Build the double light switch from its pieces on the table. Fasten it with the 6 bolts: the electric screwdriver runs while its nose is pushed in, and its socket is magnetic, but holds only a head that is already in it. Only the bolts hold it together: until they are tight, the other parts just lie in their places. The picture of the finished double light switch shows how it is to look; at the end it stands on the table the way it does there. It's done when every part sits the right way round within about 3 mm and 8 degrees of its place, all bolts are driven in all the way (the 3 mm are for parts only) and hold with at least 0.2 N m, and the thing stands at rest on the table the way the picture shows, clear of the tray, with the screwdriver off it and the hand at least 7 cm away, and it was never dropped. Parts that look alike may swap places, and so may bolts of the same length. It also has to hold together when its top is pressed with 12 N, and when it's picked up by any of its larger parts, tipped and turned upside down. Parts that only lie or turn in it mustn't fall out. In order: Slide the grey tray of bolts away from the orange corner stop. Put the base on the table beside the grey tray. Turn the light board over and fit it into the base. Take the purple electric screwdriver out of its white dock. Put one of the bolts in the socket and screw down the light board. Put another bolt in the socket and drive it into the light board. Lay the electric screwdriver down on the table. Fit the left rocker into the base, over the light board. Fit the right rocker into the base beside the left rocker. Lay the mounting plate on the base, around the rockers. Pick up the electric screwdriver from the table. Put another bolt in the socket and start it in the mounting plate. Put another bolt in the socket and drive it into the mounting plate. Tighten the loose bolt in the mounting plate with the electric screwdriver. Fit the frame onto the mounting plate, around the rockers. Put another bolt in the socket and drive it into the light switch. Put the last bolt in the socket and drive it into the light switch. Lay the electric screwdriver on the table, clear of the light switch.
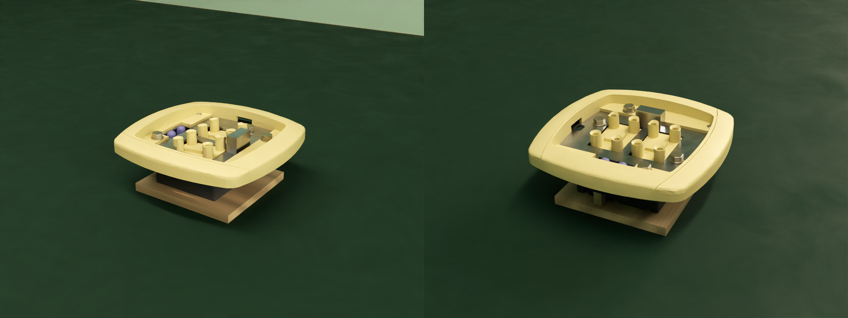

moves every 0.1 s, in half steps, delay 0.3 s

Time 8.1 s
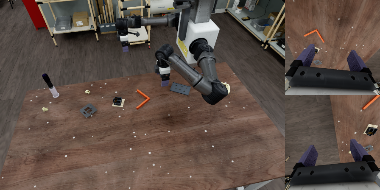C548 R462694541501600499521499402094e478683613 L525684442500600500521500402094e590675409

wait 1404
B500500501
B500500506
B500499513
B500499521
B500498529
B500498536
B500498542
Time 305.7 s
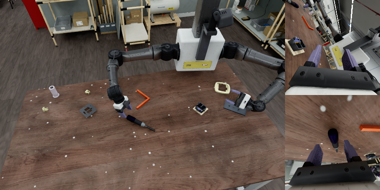C548 R469744427534593484546499589062e447701516 L635721447408479533535421549061e732697480

hold
hold
hold
hold
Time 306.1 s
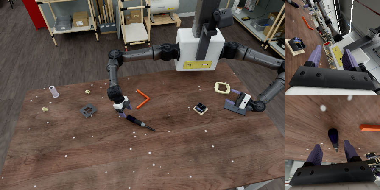C548 R469744427534593484546499589062e447701516 L635721447408479533535421549061e732697480

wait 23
R504508499
R509516498500502500500
R514528496
R517538492
R519542491
R519540493500502500500
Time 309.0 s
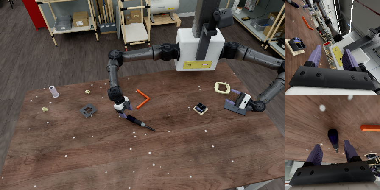C548 R470746426533593484546499589062e447702515 L635721447408479533535421549061e732697480

R518538495
R514532496
R509524496
R505516497
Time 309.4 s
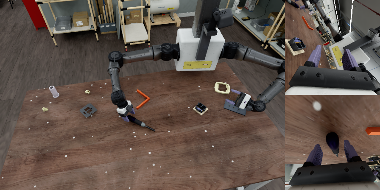C548 R474755425533593484547499588062e447704513 L635721447408479533535421549061e732697480

R502508499
hold
R500500500
R500500500500500500460
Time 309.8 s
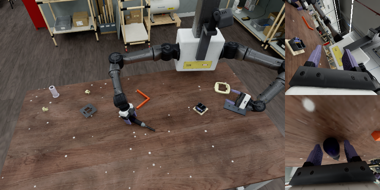C548 R476760424533593484547499588062e448704512 L635721447408479533535421549061e732697480

R500500500500500500460
R500500500500500500460
R500500500500500500460
R500500500500500500460
R500500500500500500460
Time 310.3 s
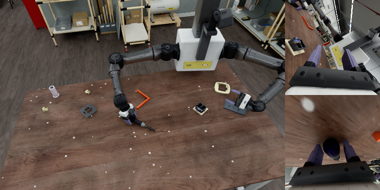C548 R476760424533593483547499588050e448704512 L635721447408479533535421549061e732697480

hold
hold
hold
hold
hold
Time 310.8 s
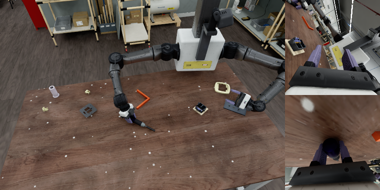C548 R476760424534593484547499588037e448704512 L635721447408479533535421549061e732697480

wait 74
R500498500
R500488500
R499474498
R499454498498500499500
R499440498
R498446499
R498460499
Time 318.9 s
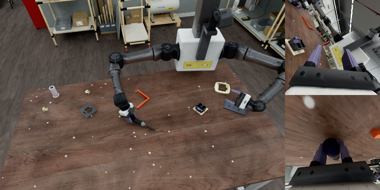C548 R476755424533593483547499588037e448704512 L635721447408479533535421549061e732697480

R500478500
hold
hold
hold
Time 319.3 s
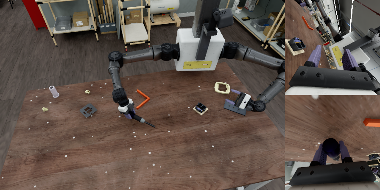C548 R476747424533593483547499588037e447702513 L635721447408479533535421549061e732697480

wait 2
B505501505
B517503515
B530505526
B535505530
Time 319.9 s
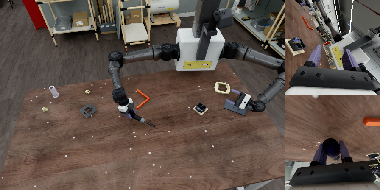C548 R477747423533593484547499588037e448702511 L635721447408479532535420549061e732697480

B529504525
B514502512
hold
hold
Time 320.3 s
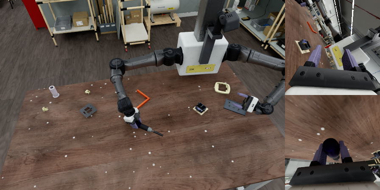C548 R490746399534593486540499592037e453702487 L646720435405480525531421553061e739697478

hold
hold
hold
hold
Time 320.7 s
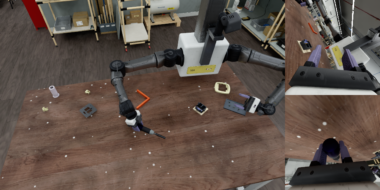C548 R489747401534593486540499592037e453702486 L645721438405479525531420552061e740697478

hold
hold
hold
hold
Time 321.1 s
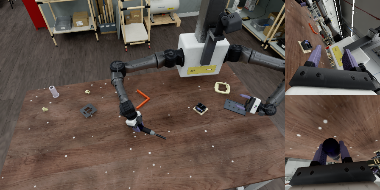C548 R490747400534593486540499592037e454702486 L646721437405479525531421552061e740697478

hold
hold
hold
hold
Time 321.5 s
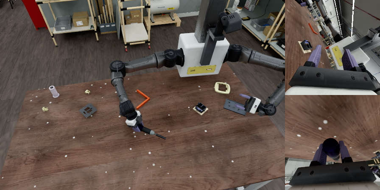C548 R490747400534593486540499592037e454702486 L646721436405479525531421552061e740697478

hold
hold
hold
hold
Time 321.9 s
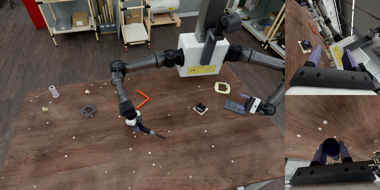C548 R490747400534593486540499592037e454702486 L646721436405479525531421552061e740697478

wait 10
R496496501500500500500
R488492505499500504500
R474484509500498508500
R454474516501496517500
R436464521503496524500
R424456526504496530500
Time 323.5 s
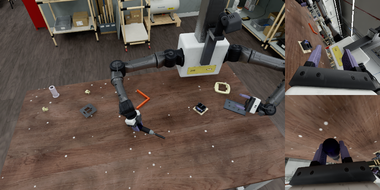C548 R487745401531594486539500592037e453702487 L646721436405479525531421552061e740697478

R416452530503496532500
R416452532503496532500
R416452532503496534500
R414452529503494534500
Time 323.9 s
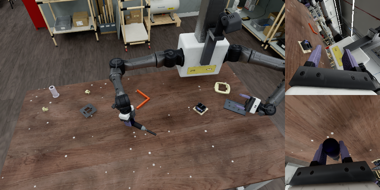C548 R472737406510599490535506593037e452700492 L646721436405479525531421552061e740697478

R414452531504494535500
R414454531504494537500
R412456531502494536500
R410458530502496536500
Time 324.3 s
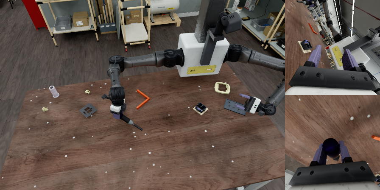C548 R454727413485599492529512595037e451698497 L646721436405479525531421552061e740697478

R408458531504496537500
R409460532504494537500
R407462533504494537500
R407468533503494538500e497502532
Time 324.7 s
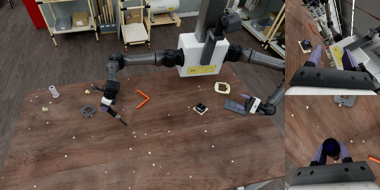C548 R435718420459591494521516596037e450697503 L646721436405479525531421552061e740697478

R407470533503494538500
R407472533503494538500
R405474533503494540500
R404480535505494541500
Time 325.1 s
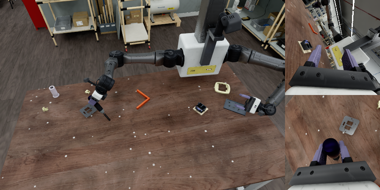C548 R415711427435576494512518598037e450696510 L646721436405479525531420552061e740697478

R404484535505494541500e501496538
R406488535505492539500
R406492535503492538500
R406494535503494540500
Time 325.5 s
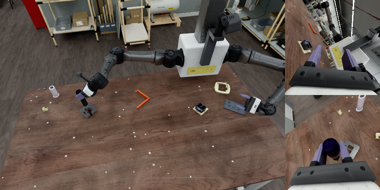C548 R395707435416554493503517599037e450695518 L646721436405479525531421552061e740697478

R409498534505494541500
R409502534505492539500e500502508
R409508532505492541500
R411512532505494541500
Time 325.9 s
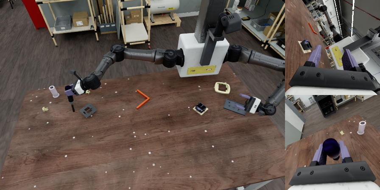C548 R375706442404527490494514599037e450693523 L646721436405479525531421552061e740697478

R414516531505494539500
R416522530506494537500
R423530528504494535500
R434538525504496528500
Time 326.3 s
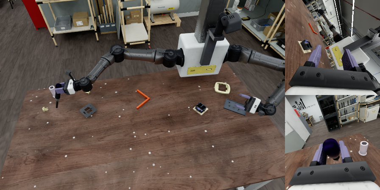C548 R355709450401498486486507599037e450695520 L646721436405479525531421552061e740697478

R451540519504496522500
R468542509502498515500
R484540506502500509500
R493534502
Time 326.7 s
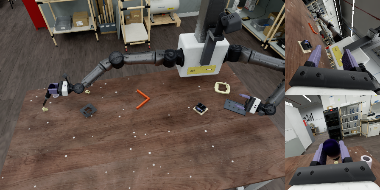C548 R341717455404477482481501598037e450702505 L646721436405479525531421552061e740697478

R498526501
R501520498
R506514495
R511508491
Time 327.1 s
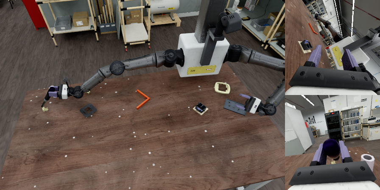C548 R339725456405474481481499598037e451708496 L646721436405479525531421552061e740697478

R514502489
R518500489
R518498487
R518496487
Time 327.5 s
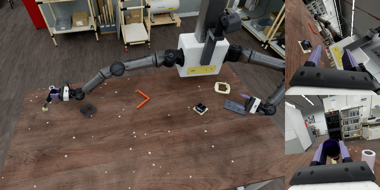C548 R341727454405474482481499598037e451707496 L646721436405479525531421552061e740697478

R519496485
R518496487
R519498485
R518498487
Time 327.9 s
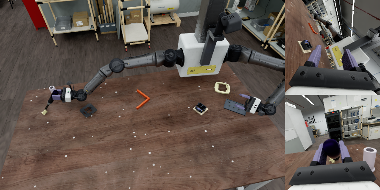C548 R346727451405474482481499598037e450704501 L646721436405479525531421552061e740697478

R519498485
R519498485
R518498487
R518496487
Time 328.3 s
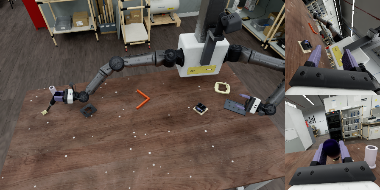C548 R350727448405474482481499598037e450703503 L646721436405479525531421552061e740697478

R518496489
R513496491
R508490494
R501482496
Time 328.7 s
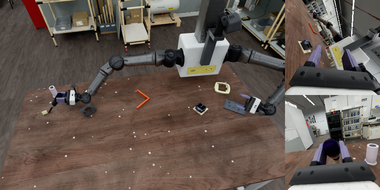C548 R355727445405474482481499598037e450702505 L646721436405479525531421552061e740697478

R496472501
R495460503
R498452501e499496525
R498452499
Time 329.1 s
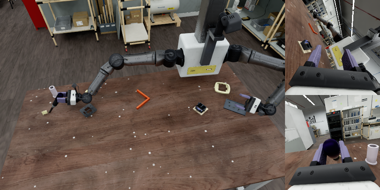C548 R356724445405474482481499598037e450701507 L646721436405479525531421552061e740697478

R498456499
R500468500
R500482500
hold
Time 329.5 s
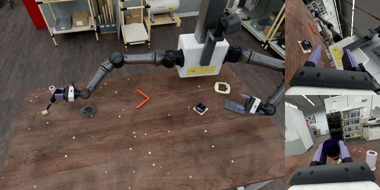C548 R355714445405474482481499598037e449699511 L646721436405479525531421552061e740697478

hold
hold
R499498498499500502500
hold
R498498499
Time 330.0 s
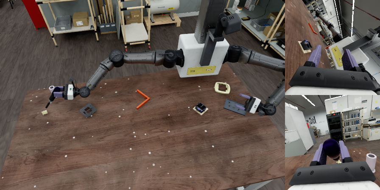C548 R355712445405474482481499598037e449699512 L646721436405479525531421552061e740697478

hold
hold
hold
hold
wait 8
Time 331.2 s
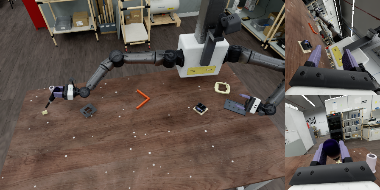C548 R355712445405474482481499598037e449699512 L646721436405479525531421552061e740697478

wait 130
R496498501
R489500503
R476504505
R457510512
R445516517
R447524518
R457532512
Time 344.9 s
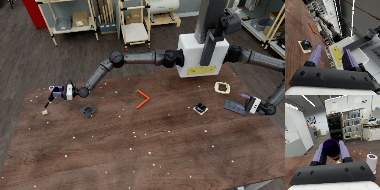C548 R352713446405474481481499598037e450700508 L646721436405479525531421552061e740697478

R473536507
R489536503
R498530501
R500524500
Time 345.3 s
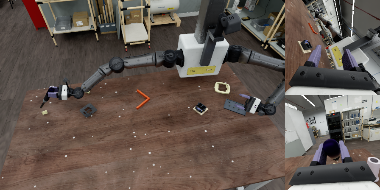C548 R341719449405473481481499598037e451707496 L646721436405479525531421552061e740697478

R501516498
R506512495
R510506493
R515500490
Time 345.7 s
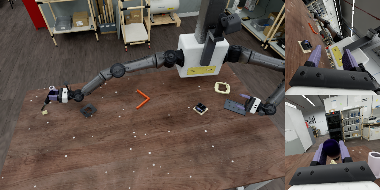C548 R341726449405474482481499598037e452711492 L646721436405479525531421552061e740697478

R518498487
R518498487
R517498486
R518496487
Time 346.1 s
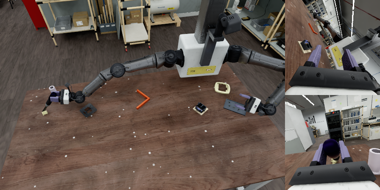C548 R344727447405474482481499598037e452708495 L646721436405479525531421552061e740697478

R518496487
R518496487
R518496487
R518496487
